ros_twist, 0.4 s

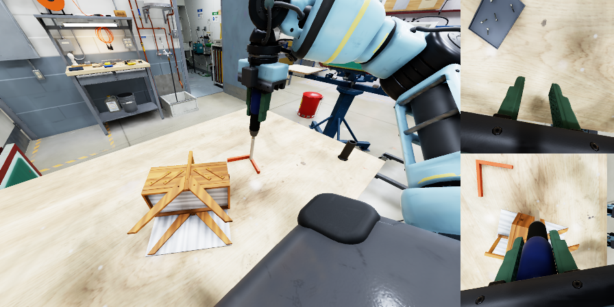R 453 -337 374, 0 0 -100, -100 1 0, 34. L 447 337 235, 0 0 -100, -2 -100 0, 34. Base. Head -37 39. Camera 186 -51 552, 62 -46 -63, -60 -80 0

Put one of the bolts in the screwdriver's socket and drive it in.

right_twist: {linear: {x: 0.000, y: 0.000, z: 0.000}, angular: {x: 0.00, y: 0.00, z: 0.00}}
right_gripper: {position: 0.024}
left_twist: {linear: {x: 0.000, y: 0.000, z: 0.000}, angular: {x: 0.00, y: 0.00, z: 0.00}}
left_gripper: {position: 0.034}
cmd_vel: {linear: {x: -0.013, y: 0.060}, angular: {z: 0.067}}
head: {pan: 0.00, tilt: 0.00}
